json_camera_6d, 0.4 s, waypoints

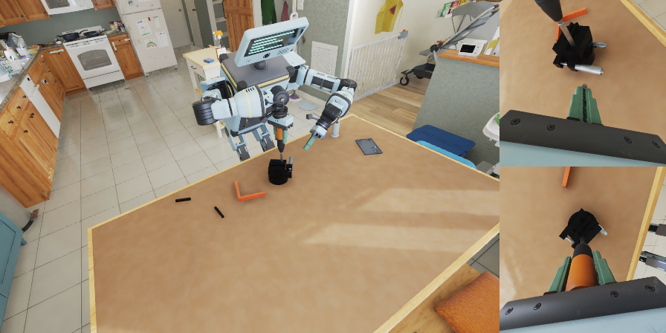R 144 -129 1127, 11 77 62, -69 -39 61, 36. L 288 -96 1233, -54 81 22, 5 -23 97, 3. Base. Camera 1617, -11 -77 -63
{"right": {"position": [0.144, -0.129, 1.127], "rotation": [-0.714, 0.499, -0.491, -0.691, -0.390, 0.608], "gripper": 0.036}, "left": {"position": [0.288, -0.096, 1.233], "rotation": [-0.841, -0.535, -0.082, 0.053, -0.231, 0.971], "gripper": 0.003}, "base": [0.000, 0.000, 0.000]}

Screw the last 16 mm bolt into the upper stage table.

{"right": {"position": [0.144, -0.126, 1.129], "rotation": [-0.710, 0.505, -0.491, -0.695, -0.390, 0.604], "gripper": 0.026}, "left": {"position": [0.256, -0.089, 1.224], "rotation": [-0.777, -0.505, -0.377, -0.211, -0.354, 0.911], "gripper": 0.000}, "base": [0.000, -0.001, 0.000]}
